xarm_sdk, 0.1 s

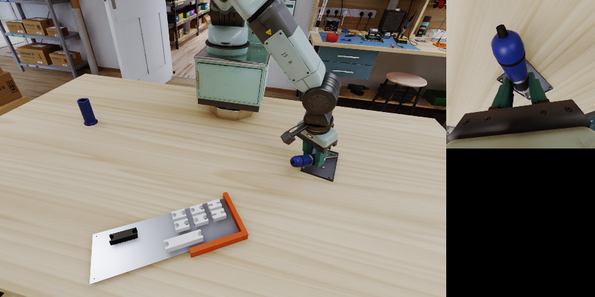R 324 309 815, -20 19 -96, -70 -72 1, 32. Camera 897 160 1247, -77 -16 -61, -23 97 3
arm.set_servo_cartesian([324.2, 309.0, 815.4, 179.7, 15.7, -44.4])
arm.set_gripper_position(293)

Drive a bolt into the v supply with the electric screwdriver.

arm.set_servo_cartesian([330.7, 321.2, 814.5, 179.6, 15.0, -37.9])
arm.set_gripper_position(4)
